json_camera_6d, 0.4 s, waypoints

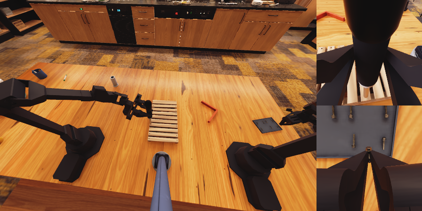R 774 117 659, 0 59 81, 98 -17 13, 2. L -44 39 568, 90 41 15, -26 78 -57, 29. Camera 659, 0 -59 -81
{"right": {"position": [0.774, 0.117, 0.659], "rotation": [-0.213, -0.791, 0.573, 0.977, -0.172, 0.126], "gripper": 0.002}, "left": {"position": [-0.044, 0.039, 0.568], "rotation": [0.349, -0.473, -0.809, -0.257, 0.782, -0.568], "gripper": 0.029}}

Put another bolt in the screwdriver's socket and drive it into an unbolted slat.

{"right": {"position": [0.775, 0.118, 0.659], "rotation": [-0.213, -0.791, 0.574, 0.977, -0.172, 0.126], "gripper": 0.000}, "left": {"position": [-0.044, 0.041, 0.570], "rotation": [0.351, -0.466, -0.812, -0.257, 0.786, -0.562], "gripper": 0.025}}
